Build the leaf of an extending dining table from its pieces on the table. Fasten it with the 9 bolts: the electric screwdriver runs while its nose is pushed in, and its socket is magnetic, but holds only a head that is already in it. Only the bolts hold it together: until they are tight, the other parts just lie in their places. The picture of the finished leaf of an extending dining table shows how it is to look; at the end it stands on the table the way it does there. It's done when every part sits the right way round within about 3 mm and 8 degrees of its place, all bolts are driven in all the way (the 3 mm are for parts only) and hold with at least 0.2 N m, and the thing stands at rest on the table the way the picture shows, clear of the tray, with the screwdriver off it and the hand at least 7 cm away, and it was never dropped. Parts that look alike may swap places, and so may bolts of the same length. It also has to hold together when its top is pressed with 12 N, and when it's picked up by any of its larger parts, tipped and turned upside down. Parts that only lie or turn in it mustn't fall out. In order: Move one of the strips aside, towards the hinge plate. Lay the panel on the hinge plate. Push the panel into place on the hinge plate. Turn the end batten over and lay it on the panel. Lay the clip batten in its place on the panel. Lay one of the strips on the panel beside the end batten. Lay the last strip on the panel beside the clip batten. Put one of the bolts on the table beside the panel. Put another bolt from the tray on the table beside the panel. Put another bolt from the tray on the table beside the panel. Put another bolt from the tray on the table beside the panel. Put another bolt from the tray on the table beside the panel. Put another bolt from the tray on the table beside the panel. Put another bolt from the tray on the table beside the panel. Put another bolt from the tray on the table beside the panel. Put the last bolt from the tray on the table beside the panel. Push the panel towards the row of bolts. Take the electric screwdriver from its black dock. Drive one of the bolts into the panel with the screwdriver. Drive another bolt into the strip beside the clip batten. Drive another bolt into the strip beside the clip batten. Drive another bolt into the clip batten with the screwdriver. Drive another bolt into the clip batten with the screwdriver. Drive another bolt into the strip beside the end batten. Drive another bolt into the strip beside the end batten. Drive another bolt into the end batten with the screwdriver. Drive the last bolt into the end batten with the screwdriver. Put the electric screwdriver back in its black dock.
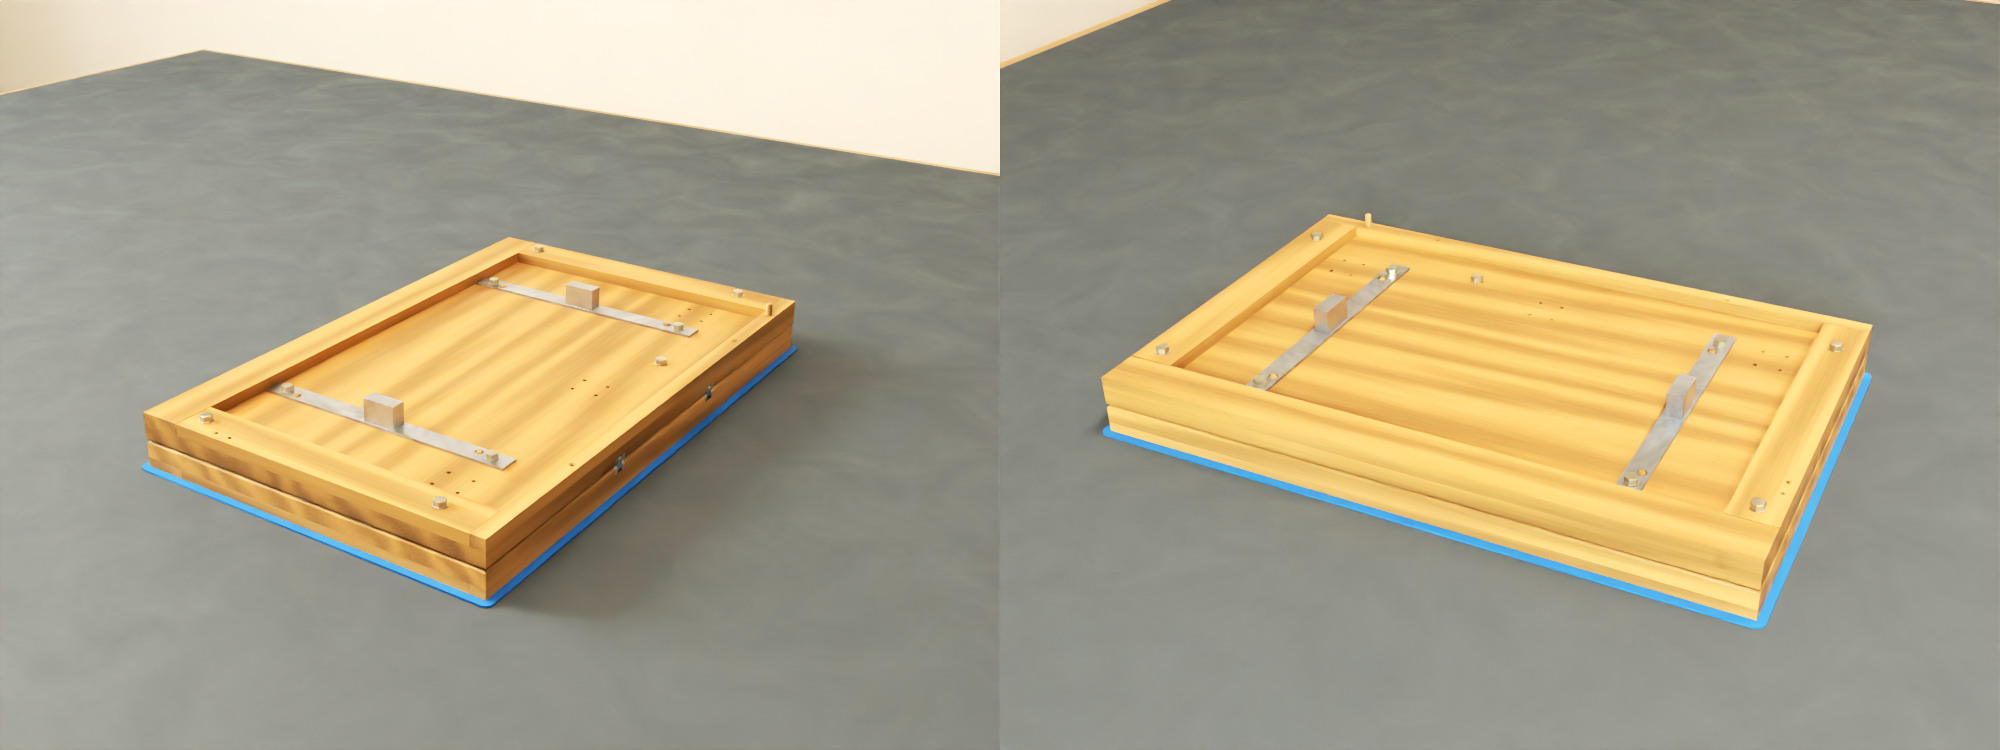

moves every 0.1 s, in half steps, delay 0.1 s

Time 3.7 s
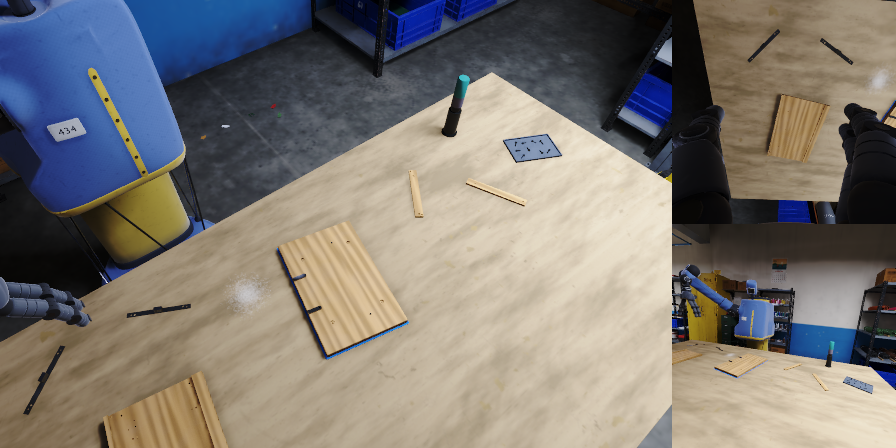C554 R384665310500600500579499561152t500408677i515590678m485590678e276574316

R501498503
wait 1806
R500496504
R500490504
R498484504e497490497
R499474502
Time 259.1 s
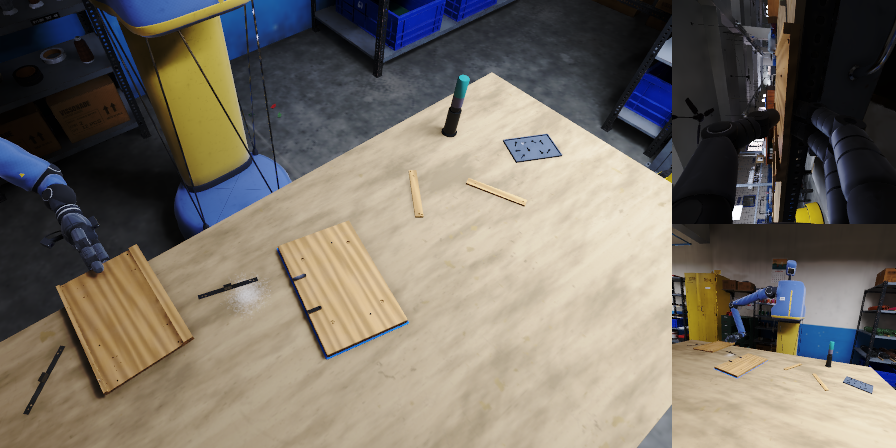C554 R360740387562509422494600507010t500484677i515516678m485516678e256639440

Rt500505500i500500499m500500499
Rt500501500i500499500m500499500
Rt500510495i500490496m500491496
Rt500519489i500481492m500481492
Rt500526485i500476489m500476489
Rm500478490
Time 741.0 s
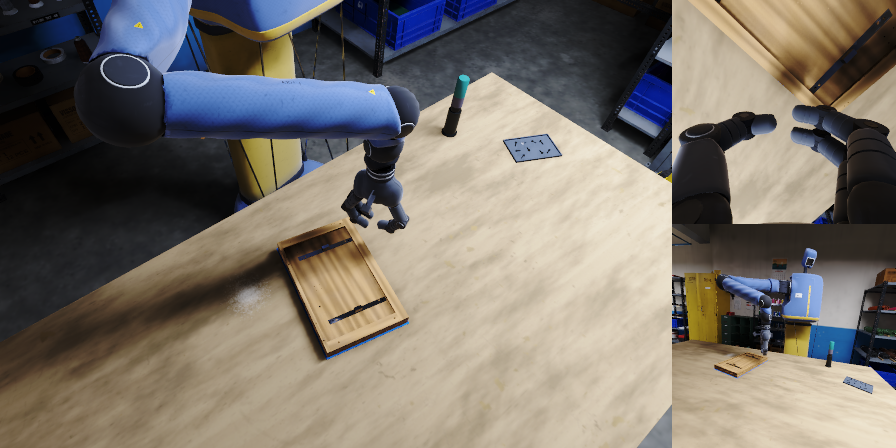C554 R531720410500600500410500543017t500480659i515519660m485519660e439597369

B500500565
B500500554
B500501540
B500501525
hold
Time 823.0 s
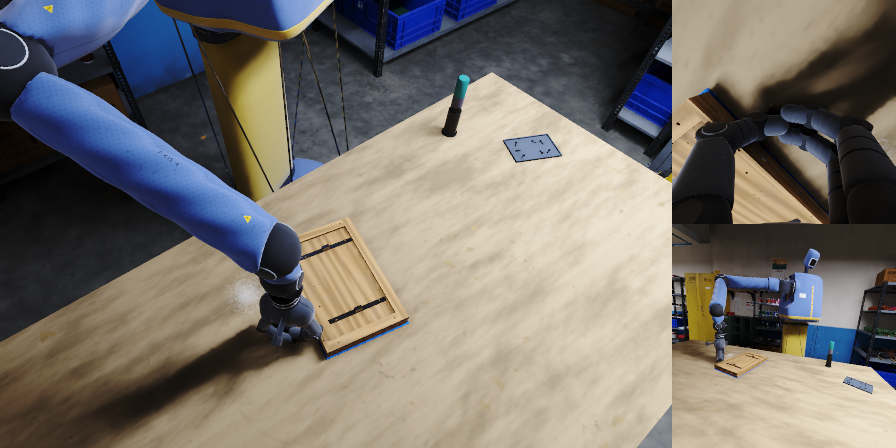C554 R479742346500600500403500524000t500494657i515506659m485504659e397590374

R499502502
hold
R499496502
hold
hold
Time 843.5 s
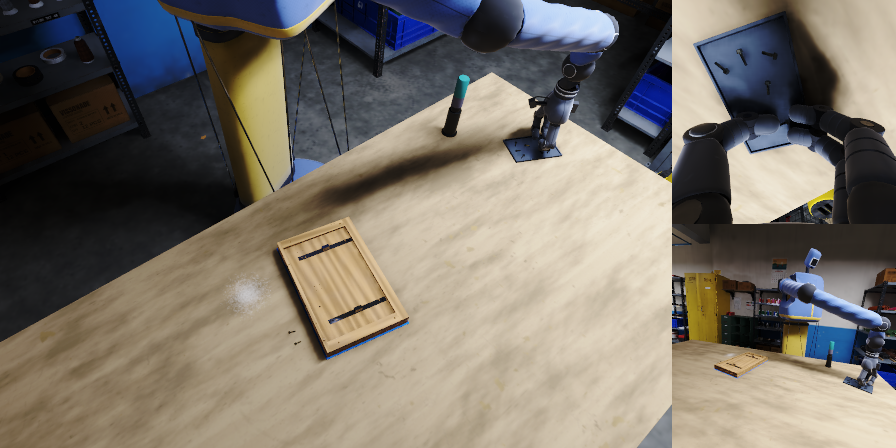C554 R660740502500600501514499599007t500484657i515514659m485514659e574613450

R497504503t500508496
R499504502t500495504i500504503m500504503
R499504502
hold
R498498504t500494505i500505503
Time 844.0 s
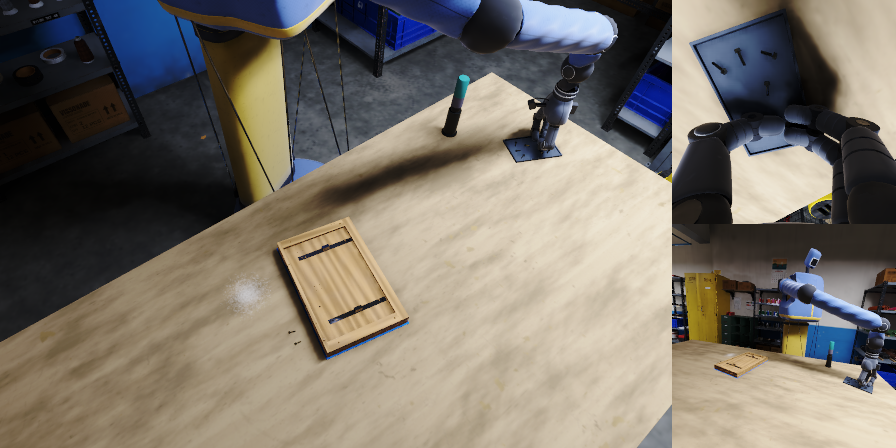C554 R660741502500600501514499599000t500488655i515510658m485512659e574614450

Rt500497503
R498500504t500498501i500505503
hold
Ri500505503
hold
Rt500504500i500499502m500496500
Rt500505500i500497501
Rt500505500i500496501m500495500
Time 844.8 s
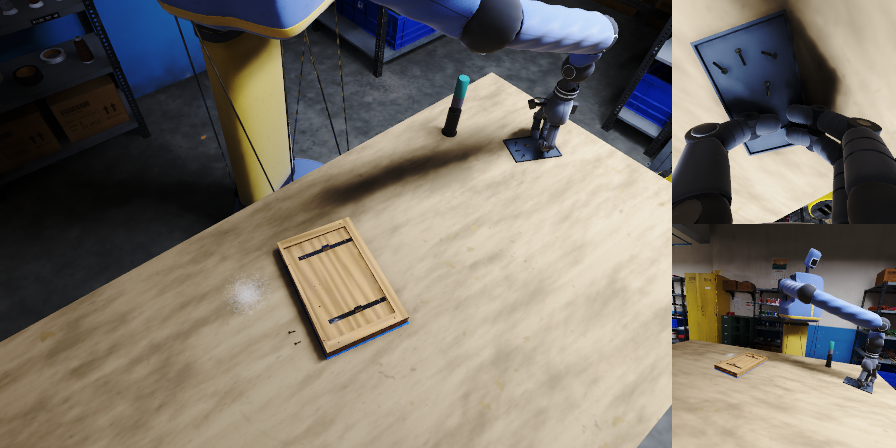C554 R660741502500600501514499599002t500487659i515511660m485511660e574614450

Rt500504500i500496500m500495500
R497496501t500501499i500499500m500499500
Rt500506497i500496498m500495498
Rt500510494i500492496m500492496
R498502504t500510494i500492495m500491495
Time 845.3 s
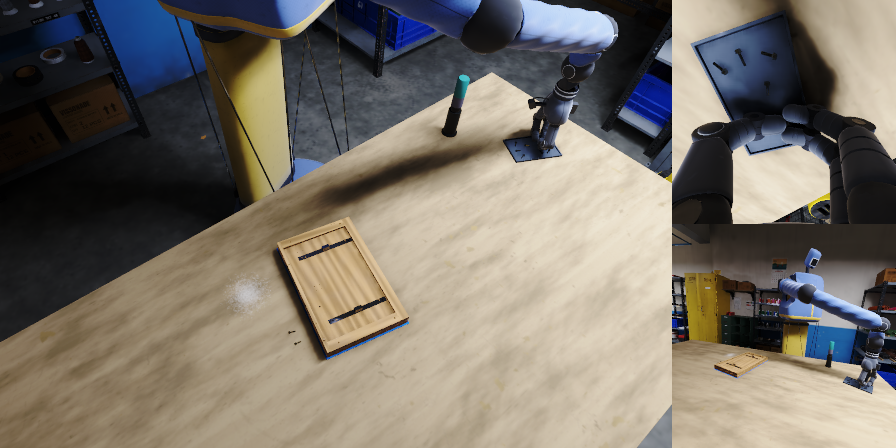C554 R660741502500600501514499599000t500492657i515507659m485507659e574614450

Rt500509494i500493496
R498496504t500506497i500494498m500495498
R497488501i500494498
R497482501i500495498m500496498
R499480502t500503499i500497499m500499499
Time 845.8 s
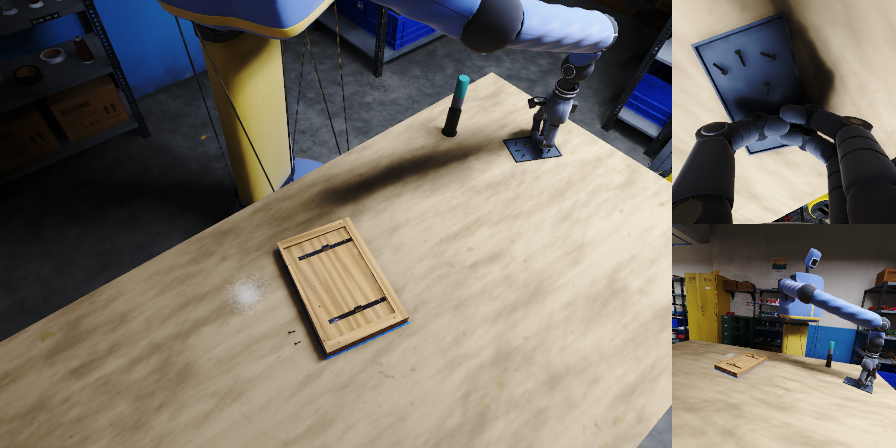C554 R660740502500600500514500599000t500495657i515505659m485503658e574614450

R498482504t500502499i500498499
R499486502
R499490502m500499500
hold
hold
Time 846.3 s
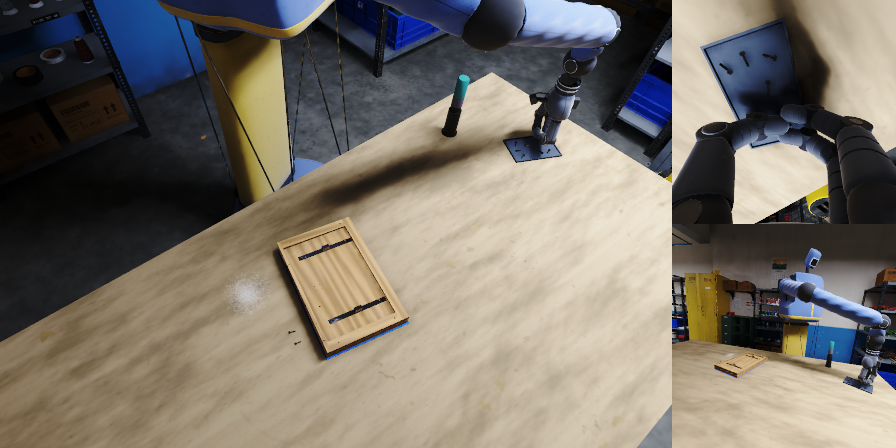C554 R660737502500600501514499599000t500494657i515505659m485504659e574612449

Rt500502499i500498499
Rt500501499m500500499
hold
R499494502
R499486502t500504498i500496498m500498499
R497472501m500497499
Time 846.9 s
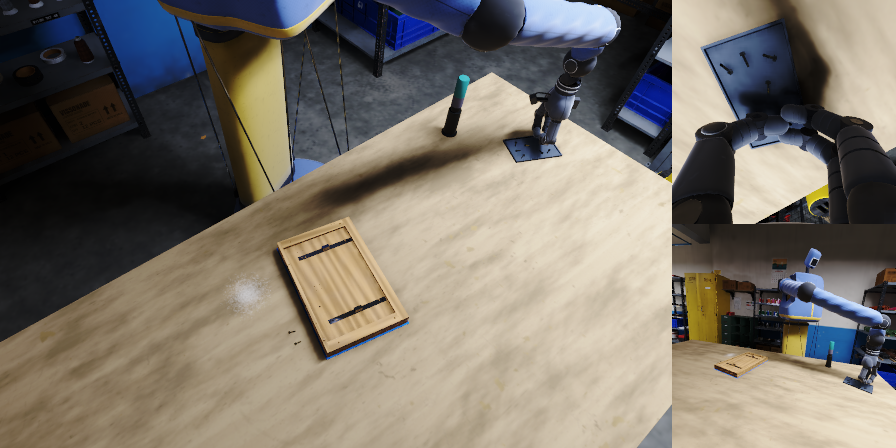C554 R660737502500600500514499599000t500494657i515506659m485504659e574611449

R494456498
R488446493500498500500t500502499i500498499m500499500
R468452478499492502500t500501500
R449466462499488502500i500499500m500501500
R433482447500484500500e460482423
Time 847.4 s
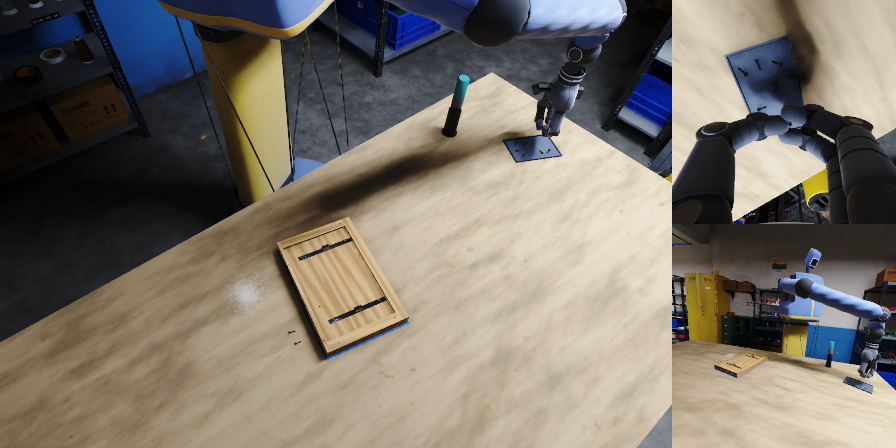C554 R657727500500600500512500599000t500494657i515506659m485504659e572605442

R423490439502482501500
R419492435501482503500t500501499
R419494435499482502500m500499500
R422494436499482502500i500498499
R422494436501482503500e443486427
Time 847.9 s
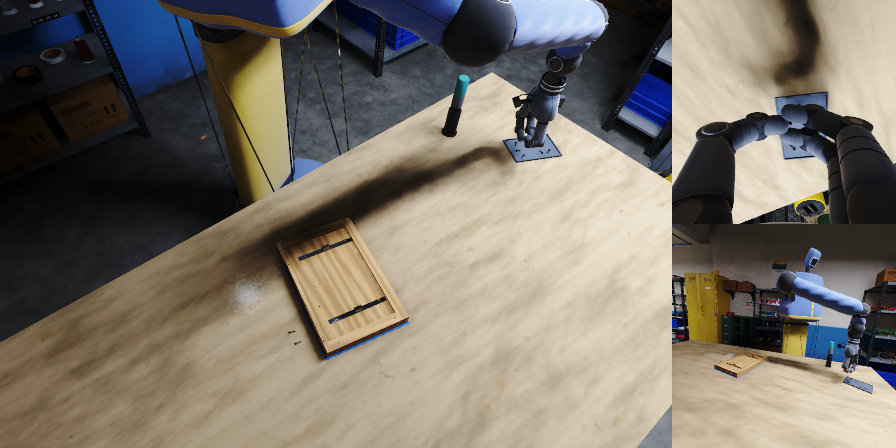C554 R637724484501600500496500600000t500494658i515506660m485505659e558601420

R422494436501482503500
R423492439499482502500
R422490438499480502500
R421494440499480502500
R421496440499482502500e430486439
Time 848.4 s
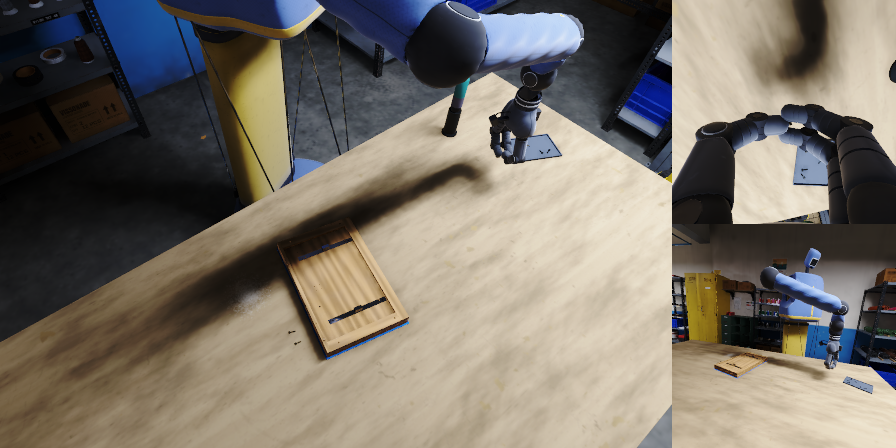C554 R617723467500600500479500598000t500494658i515506660m485504659e541597401

R421498440502482501500
R422496438502482501500
R422494438499482502500e423486449
R421492440499482502500
R422490442499482502500
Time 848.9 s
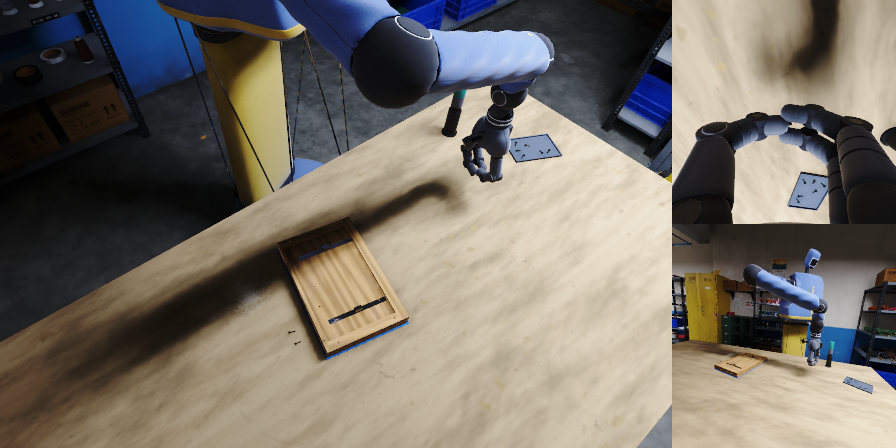C554 R596722450500600500463500593000t500494658i515506660m485504659e521594385

R419494439499482502500
R420492437500482500500e410484457
R419496439500482500500
R420496442500480500500
R421498440499480502500
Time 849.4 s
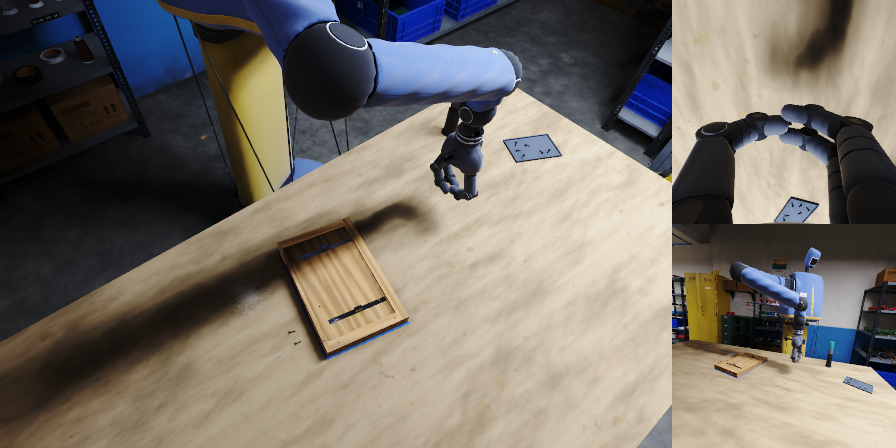C554 R573721432501600500447500585000t500494658i515506660m485504659e493589371

R423498439499482502500
R423498439499482502500e407490475
R423498441500482500500
R423498441500482500500
R421496440499482502500
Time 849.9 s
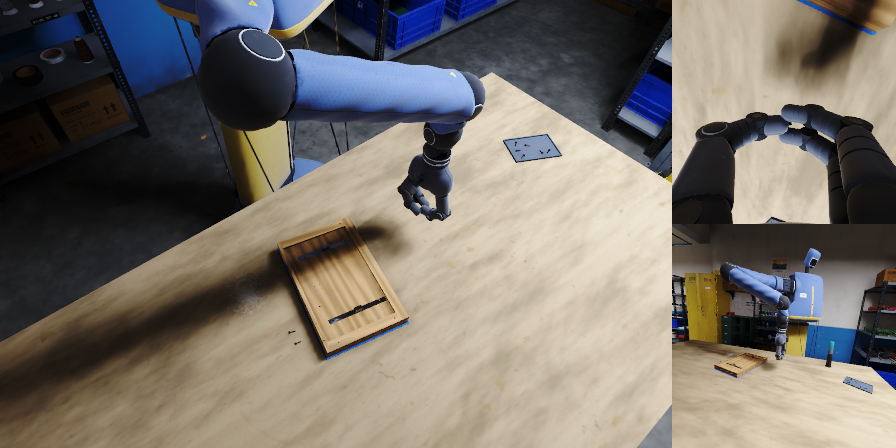C554 R553721415500600501433500574000t500494658i515506660m485504659e467587365

R419500439499482502500e401492490
R421500440500482500500
R422500438500482500500
R422498438499482502500
R423498439499482502500e405494505
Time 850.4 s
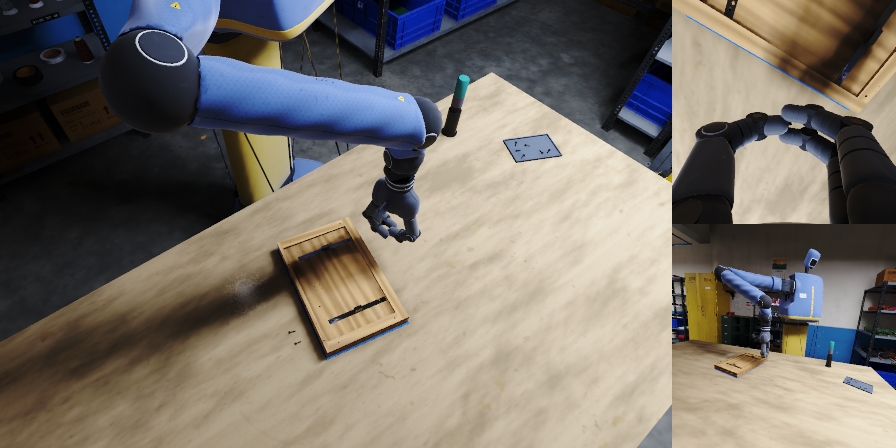C554 R534722400500600501422500563000t500494658i515506660m485504659e445586364

R424498437498482499500
R424502437498482499500
R422506436499482502500
R422506436499482502500
R423504439498482499500
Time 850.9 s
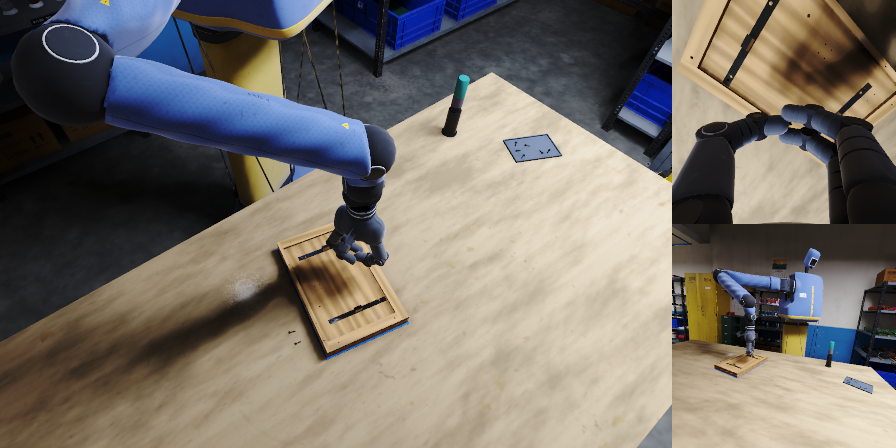C554 R513723383500600501413499549000t500494658i515506660m485504659e420586367

R421502440498482499500
R419502439500482500500
R421504440500482500500
R420504437497482501500
R419506439497482501500
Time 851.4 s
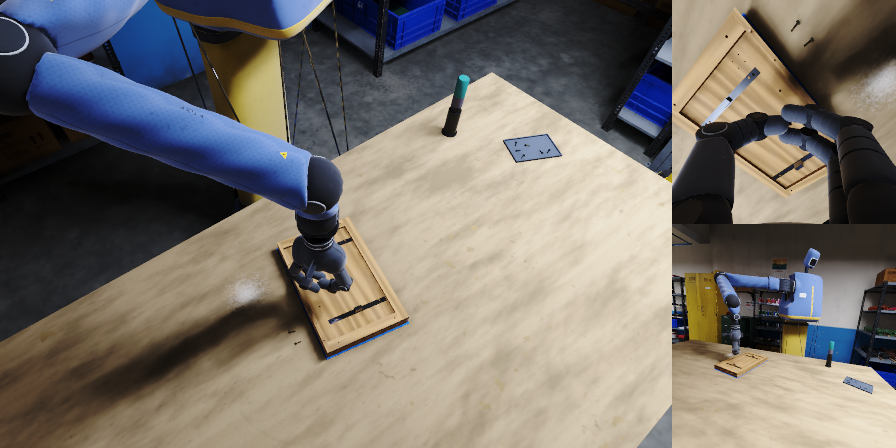C554 R493725366500600501406500534000t500494658i515506660m485504659e398586373

R425512446500482500500
R442530461500486500500
R465546475498492499500
R485556490
R494554500
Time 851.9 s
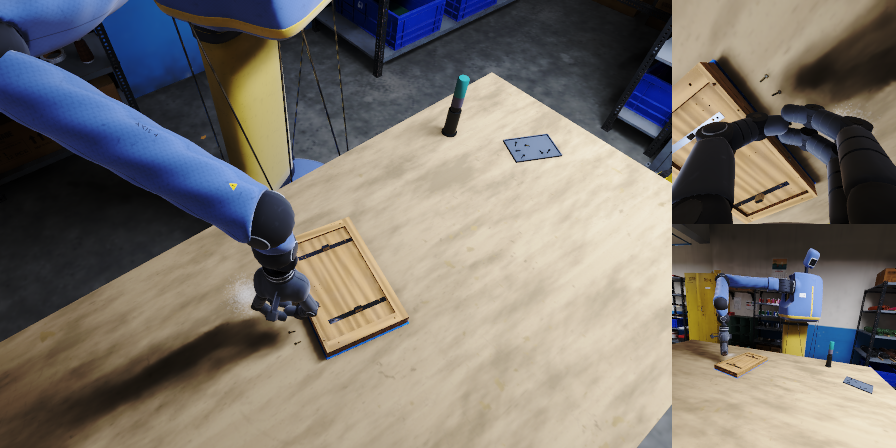C554 R476731353500600501402500521000t500494658i515506660m485504659e389586377

R498538506
R498516504
R499502502
hold
hold
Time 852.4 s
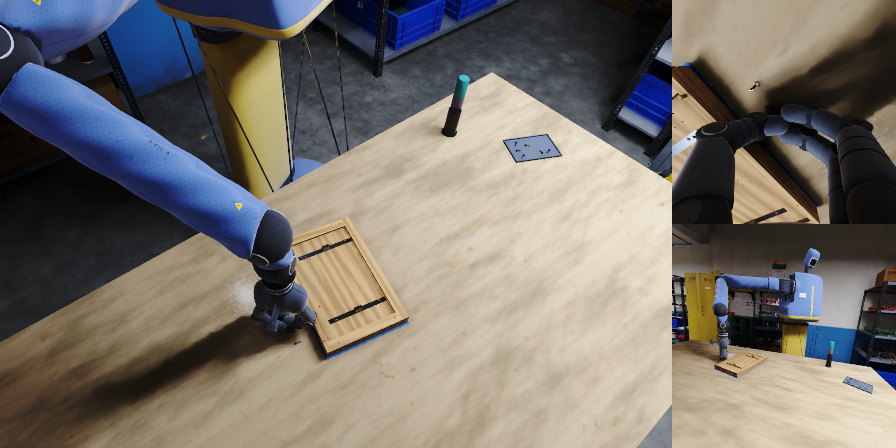C554 R475741353500600500402500521000t500494658i515506660m485504659e392587375

hold
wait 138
R499498502
R499500502
R501502503
R501504503
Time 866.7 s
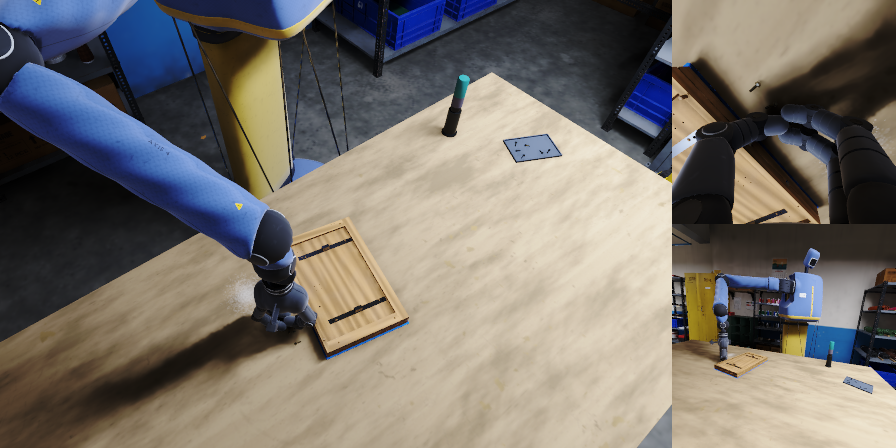C554 R476741353500600500402500521000t500494658i515506660m485504659e393587375

R499504502
R499502502
R499500502
R501502503t500502499m500499499
R499496502i500498499
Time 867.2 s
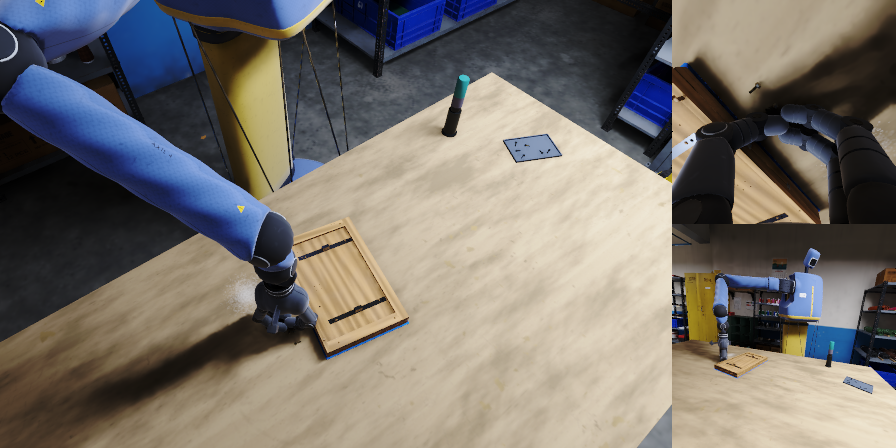C554 R476742353500600500402500521000t500494658i515506659m485504659e393588375

Rt500503498i500497499
hold
Rt500502499i500498499
hold
hold
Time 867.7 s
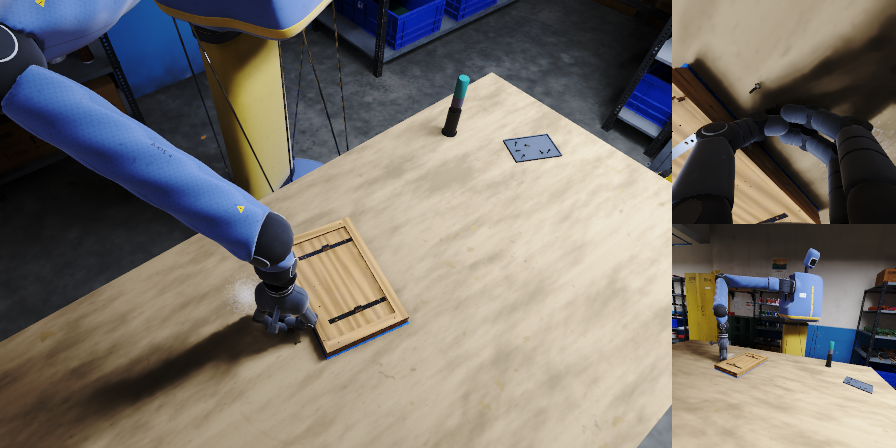C554 R476742352500600500402500521000t500494657i515505659m485504659e393588375

hold
hold
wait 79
Rt500499500i500500499m500502500
Rt500494501i500505501m500506501
Rt500491501i500507501m500509501
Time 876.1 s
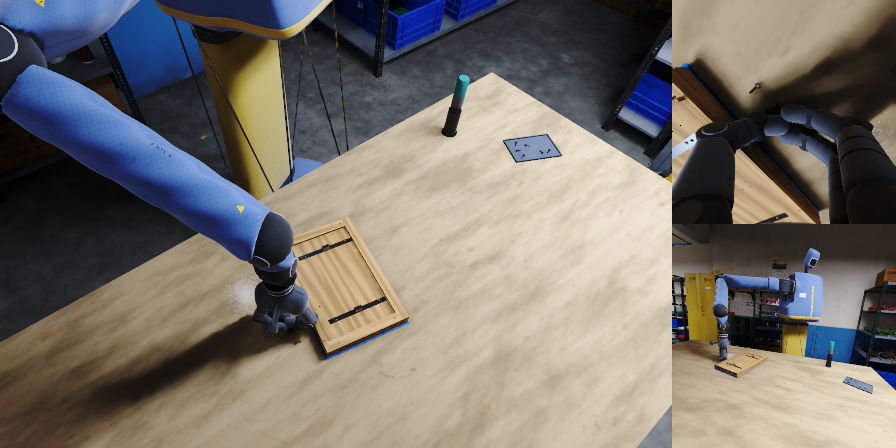C554 R476742352500600500402500521000t500494657i515506659m485504659e393588375

Ri500507501
Ri500506501
R501498503
Ri500503500
Rt500498501
hold
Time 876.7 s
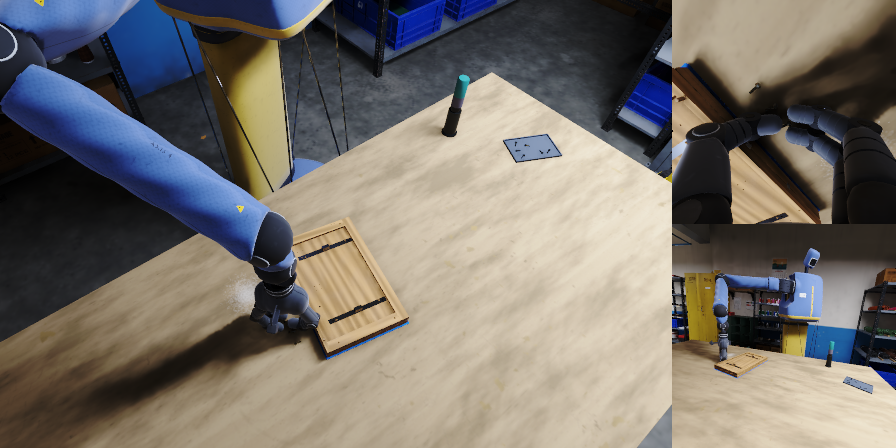C554 R476742352500600500402500521004t500486658i515514660m485513660e393588375

Rm500501501
R501494503t500498501i500501501
R499490502
R499482502t500498501i500499501
R498476504t500499500i500499500
R498464504t500501500
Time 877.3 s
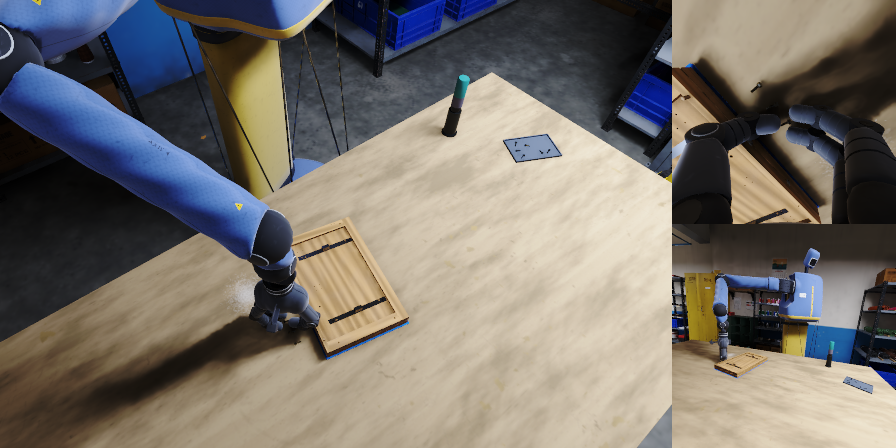C554 R476740352500600500402500521008t500484659i515515661m485513660e392587375

R498452504t500501499
R506442507
R514440514t500499500i500501500m500502500
R535452531502502501500
R554470548502504501500t500497500i500503499m500503499
